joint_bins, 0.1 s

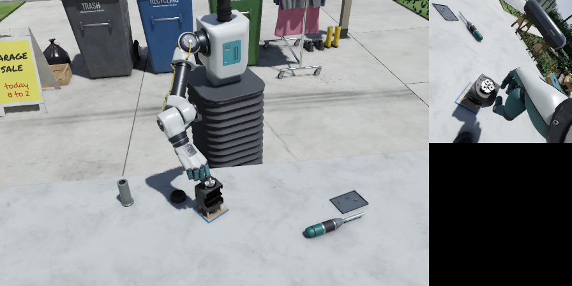R joints 42 28 91 40 -93 -14, 592 -358 925, 1 2 -100, 94 34 1, 9, tips 18 30 106, 17 65 108, 6 43 74, -10 40 66, -21 39 60. Torso joints 288. Base. Camera 1513 -625 1750, -77 28 -58, 38 92 -6

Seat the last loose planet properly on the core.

124 128 134 124 131 142 25 128 128 128 128 128 128 128 128 128 128 128 128 128 128 128 128 128 128 128
